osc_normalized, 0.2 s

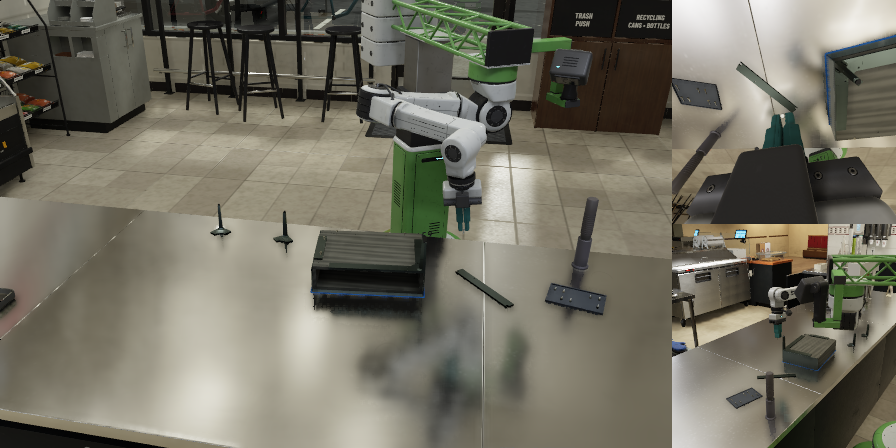R 648 -239 214, -4 16 -99, -46 -88 -12, 6. Base. Camera 1940 -1019 965, -85 28 -45, 32 95 -1

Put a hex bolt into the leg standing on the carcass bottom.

[-0.124, -0.274, -0.006, -0.092, -0.250, 0.095, 0.99, 0.000, 0.000, 0.000]
